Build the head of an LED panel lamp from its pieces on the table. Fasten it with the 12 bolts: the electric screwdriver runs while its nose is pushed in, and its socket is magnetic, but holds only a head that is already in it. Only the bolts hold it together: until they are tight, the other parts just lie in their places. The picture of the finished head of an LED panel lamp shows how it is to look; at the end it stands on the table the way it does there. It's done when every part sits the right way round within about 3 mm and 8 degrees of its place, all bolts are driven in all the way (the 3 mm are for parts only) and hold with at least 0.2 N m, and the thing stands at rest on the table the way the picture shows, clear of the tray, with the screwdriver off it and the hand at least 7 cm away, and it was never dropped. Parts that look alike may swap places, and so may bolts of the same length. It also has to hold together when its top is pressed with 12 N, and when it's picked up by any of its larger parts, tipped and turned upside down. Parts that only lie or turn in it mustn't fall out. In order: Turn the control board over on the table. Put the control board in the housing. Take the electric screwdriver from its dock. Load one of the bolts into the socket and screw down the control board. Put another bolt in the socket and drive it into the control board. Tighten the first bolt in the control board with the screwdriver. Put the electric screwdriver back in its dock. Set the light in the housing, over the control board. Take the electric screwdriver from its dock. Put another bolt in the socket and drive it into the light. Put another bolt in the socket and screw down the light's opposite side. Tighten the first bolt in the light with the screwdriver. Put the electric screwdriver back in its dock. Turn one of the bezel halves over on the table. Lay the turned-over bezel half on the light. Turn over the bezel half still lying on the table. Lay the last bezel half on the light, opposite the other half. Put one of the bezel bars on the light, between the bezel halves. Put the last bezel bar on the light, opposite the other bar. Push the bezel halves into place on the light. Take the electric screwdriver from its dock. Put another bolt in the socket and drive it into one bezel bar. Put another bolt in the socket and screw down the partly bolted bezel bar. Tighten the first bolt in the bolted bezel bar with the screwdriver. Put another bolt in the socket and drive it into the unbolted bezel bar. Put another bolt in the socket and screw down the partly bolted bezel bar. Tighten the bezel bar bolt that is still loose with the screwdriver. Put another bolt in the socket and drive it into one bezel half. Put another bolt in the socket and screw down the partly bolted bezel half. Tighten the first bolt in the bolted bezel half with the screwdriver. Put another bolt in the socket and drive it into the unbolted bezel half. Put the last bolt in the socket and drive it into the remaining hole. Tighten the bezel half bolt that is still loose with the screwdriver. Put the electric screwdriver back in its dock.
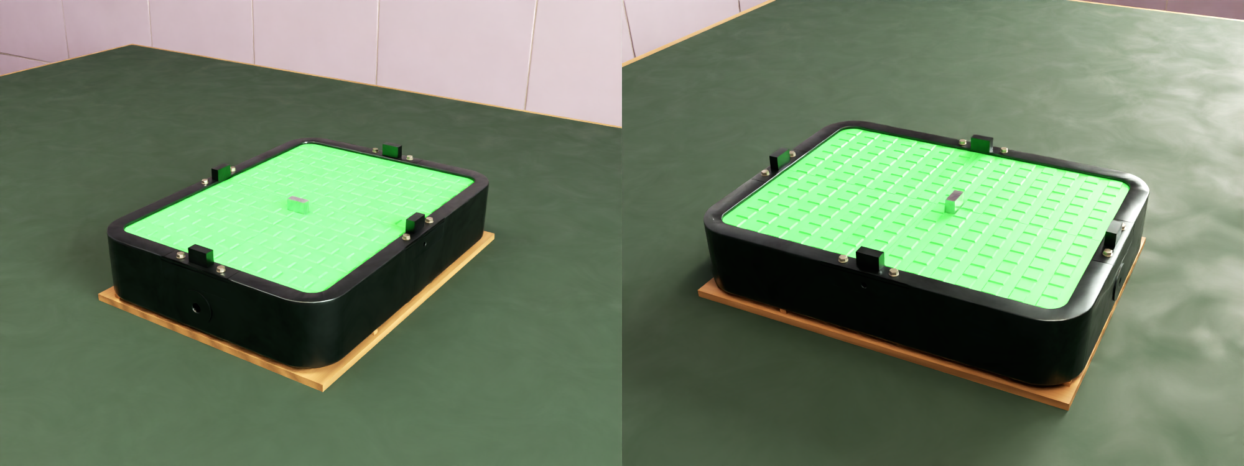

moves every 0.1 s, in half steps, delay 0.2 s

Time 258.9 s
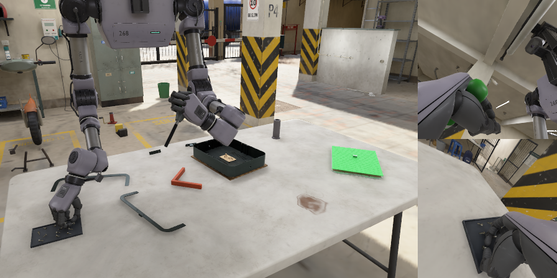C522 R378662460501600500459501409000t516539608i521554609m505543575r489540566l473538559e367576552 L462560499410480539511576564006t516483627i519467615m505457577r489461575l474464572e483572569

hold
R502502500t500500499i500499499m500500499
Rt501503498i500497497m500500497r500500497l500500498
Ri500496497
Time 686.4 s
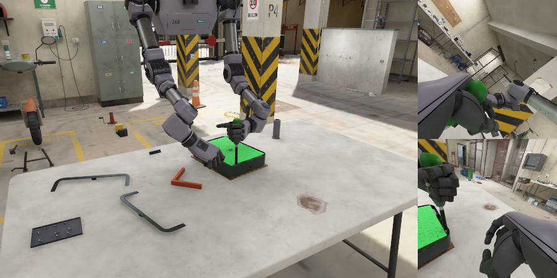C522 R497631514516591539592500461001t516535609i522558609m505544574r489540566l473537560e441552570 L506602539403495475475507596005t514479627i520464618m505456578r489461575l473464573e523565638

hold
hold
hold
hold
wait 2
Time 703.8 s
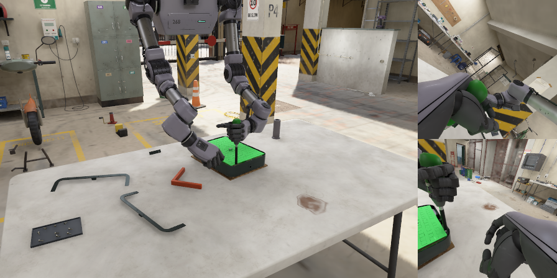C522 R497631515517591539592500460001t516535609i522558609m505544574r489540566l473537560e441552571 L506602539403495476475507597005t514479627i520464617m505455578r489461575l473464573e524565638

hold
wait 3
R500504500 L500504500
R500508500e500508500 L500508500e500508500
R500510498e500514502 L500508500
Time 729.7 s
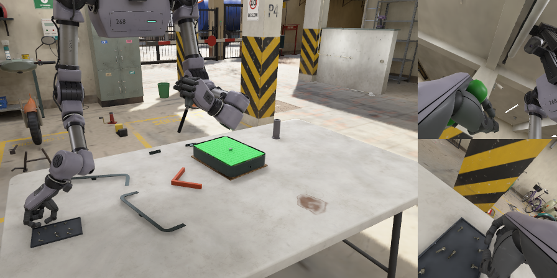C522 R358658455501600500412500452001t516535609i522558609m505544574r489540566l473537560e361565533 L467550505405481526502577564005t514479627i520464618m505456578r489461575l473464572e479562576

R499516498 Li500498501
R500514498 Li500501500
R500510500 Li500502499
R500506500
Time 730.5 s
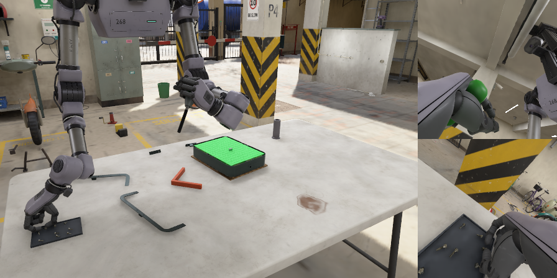C522 R358662454501600500412500452001t516535609i522558609m505544574r489540566l473537560e363565530 L467550505405481526502577564005t514479627i520464618m505456578r489461575l473464572e479562576

hold
hold
hold
R500502498
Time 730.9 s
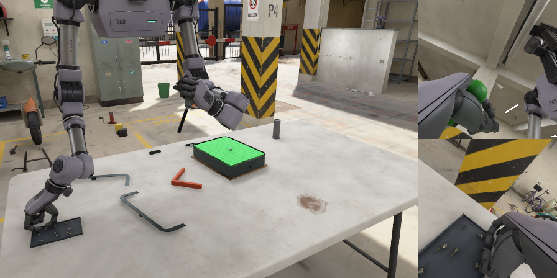C522 R358662454501600500412500452001t516535609i522558609m505544574r489540566l473537560e363565530 L467550505405481526502577564005t514479627i520464617m505456578r489461575l473464572e479562576

hold
hold
R500502500i500500501
hold
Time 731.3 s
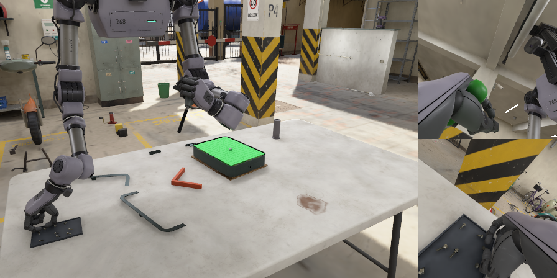C522 R358662454501600500412500452001t516535608i522558609m505544574r489540566l473537560e363565530 L467550505405481526502577564005t514479627i520464617m505456578r489461575l473464572e479562576

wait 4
Ri500501500
Rt499499500
Li500500501
hold
Ri500501501 Li500501499
Li500503497
Li500502498
Rt500500501 Lt501494499i500500501
Li500498501
Rt501500500i500502501 Li500501500
Lt500497500i500502498
hold
Rt500502500i500498500 Li500501499
Rt500505500i500495500 Lt500496500i500499501
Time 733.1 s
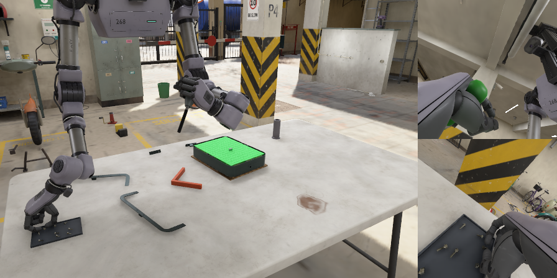C522 R358662454500600500412500452001t516535608i522558610m505544574r489540566l473537560e363565530 L467550505405481526502577564003t514478627i520465616m505456578r489461575l473464572e479562576

hold
Rt500504500i500495500
Rt500503500i500496500 Li500501499
Rt500503500
Rt500500499i500499499
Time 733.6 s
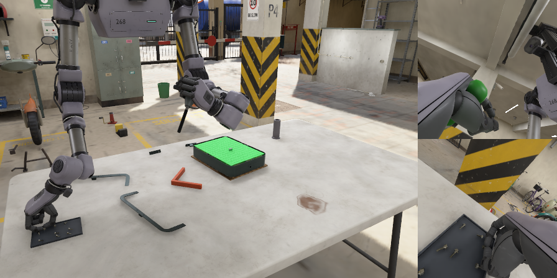C522 R358662454501600500412500452000t516540608i521552609m505544574r489540566l473537560e363565530 L467550505405481526502577564003t514478627i520463618m505456578r489461575l473464572e479562576

Rt501503498i500497497m500500497r500500498l500500498 Li500500501
Ri500496497r500500497
Rt501504498m500500497r500500497l500500497 Li500501500
Ri500495498m500500497r500500497 Li500502498
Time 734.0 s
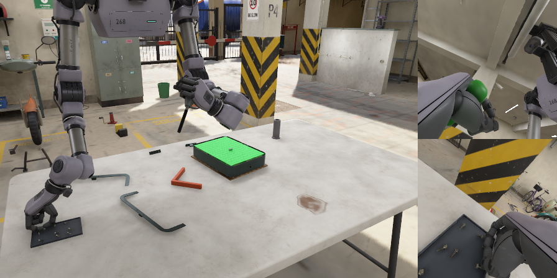C522 R358662454501600500412500452000t516540608i521552609m505544572r489541565l473538558e363565530 L467550505405481526502577564003t514478627i520463618m505456578r489461575l473464572e479562576

Rm500500497r500500497l500500498
Rm500500497r500500497l500500498 Li500501499
Rt501503499i500497498m500500497r500501497l500500498 Li500499501
Rm500500497l500501498
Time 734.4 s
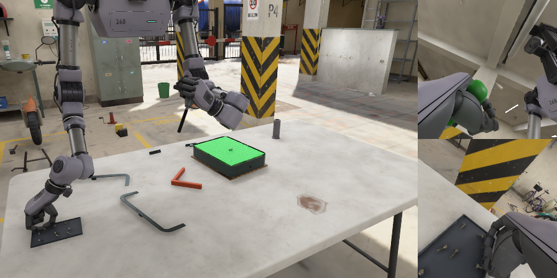C522 R358662454501600500412500452000t515540607i521551609m505544568r489541561l473538556e363565530 L467550505405481526502577564003t514478627i520465617m505456578r489461575l473464572e479562576

hold
Rl500501499 Li500502499
Rl500501499
R500500502
R500496502
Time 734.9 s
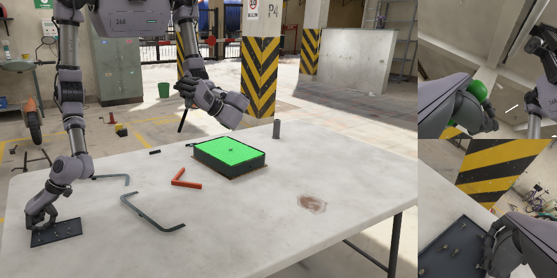C522 R358662454501600500412500452000t515540607i521551609m505544565r488542558l473539553e363565530 L467550505405481526502577564003t514478627i520464617m505456578r489461575l473464572e479562576

R500492500
R500486498i500496498 Lt499496500
R500480498
R500476498
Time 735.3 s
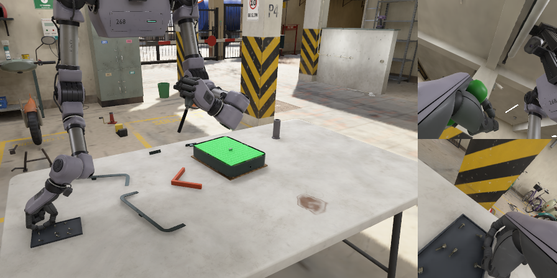C522 R358661455501600500412501452000t515540608i521551609m505544565r488542558l472539553e362565531 L467550505405481526502577564003t514478627i520464617m505456578r489461575l473464572e479562576

R502480500 Lt500495500
R502484500
Li500500499
hold
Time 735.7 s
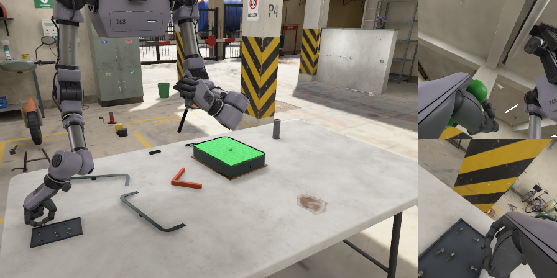C522 R358656454501600500412500452000t515540608i521551609m505544565r488542558l472539553e360565534 L467550505405481526502577564004t513479627i520464617m505456578r489461575l473464572e479562576

Li500500501
R500498498
Li500501500
Li500503498
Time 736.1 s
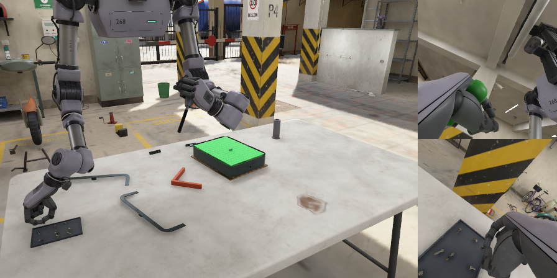C522 R358656454501600500412501452000t515540608i521551609m505544565r488542558l472539553e360565534 L467550505405481526502577564005t513479627i520463618m505456578r489461575l473464572e479562576

Lt501495500
Li500501499
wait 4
Ri500496497
hold
hold
hold
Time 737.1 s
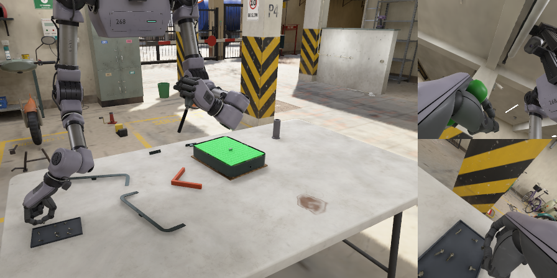C522 R358655454501600500412500452000t515540608i521551609m505544565r488542558l472539553e360565534 L467550505405481526502577564004t514479627i520464617m505456578r489461575l473464572e479562576

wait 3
R502496500500498498500
R504488501
R512478501499494494500
R525472500498488489500 L499500498
R537468499497482485500 L497502495
